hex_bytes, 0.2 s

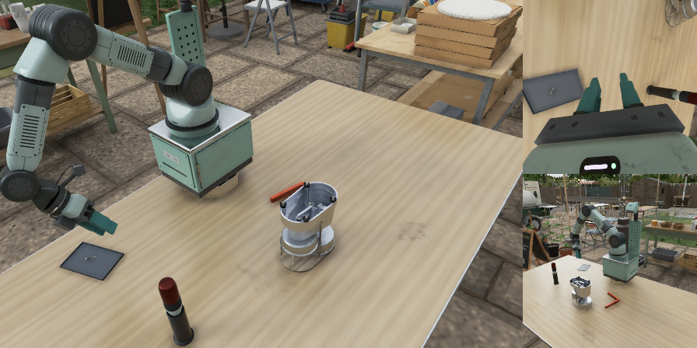R -423 682 677, 53 83 16, 82 -45 -36, 36. Camera 848, -3 62 79, 100 5 0

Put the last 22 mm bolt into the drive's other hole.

7C164B7F076E8E1A689DD
